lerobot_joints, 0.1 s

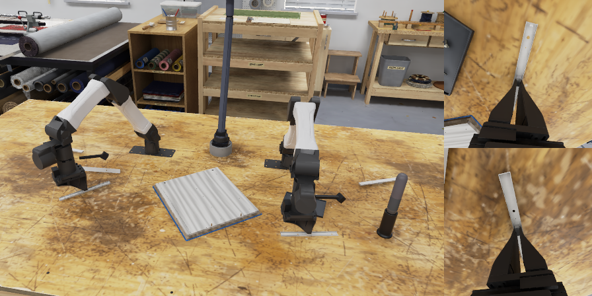R joints -25 32 86 62 89 18, 396 -440 20, 1 1 -100, 69 72 1, 7. L joints -4 36 81 63 90 -82, 472 368 19, 0 0 -100, 98 20 0, 7. Camera 1373 222 798, -86 -14 -49, -17 99 2
{"right_j1.pos": -25.2, "right_j2.pos": 32.3, "right_j3.pos": 86.1, "right_j4.pos": 61.6, "right_j5.pos": 89.3, "right_j6.pos": 18.4, "right_grip.pos": 9, "left_j1.pos": -3.5, "left_j2.pos": 35.8, "left_j3.pos": 80.7, "left_j4.pos": 63.2, "left_j5.pos": 89.8, "left_j6.pos": -82.0, "left_grip.pos": 9}

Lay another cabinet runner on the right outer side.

{"right_j1.pos": -24.9, "right_j2.pos": 31.9, "right_j3.pos": 84.2, "right_j4.pos": 63.9, "right_j5.pos": 89.3, "right_j6.pos": 17.7, "right_grip.pos": 3, "left_j1.pos": -3.5, "left_j2.pos": 35.8, "left_j3.pos": 80.7, "left_j4.pos": 63.2, "left_j5.pos": 89.8, "left_j6.pos": -82.0, "left_grip.pos": 3}
